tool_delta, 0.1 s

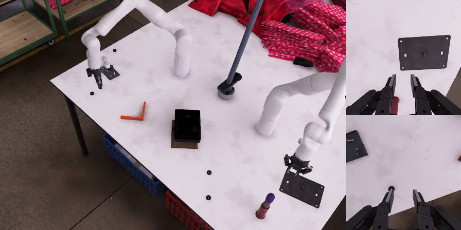R -382 1451 1390, 0 100 0, 37 0 -93, 41. L 628 1424 817, -1 100 0, 85 1 -52, 31. Camera 1573, 3 78 63, 100 -3 0

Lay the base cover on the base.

R471469526500499506497 L515549519499500497497
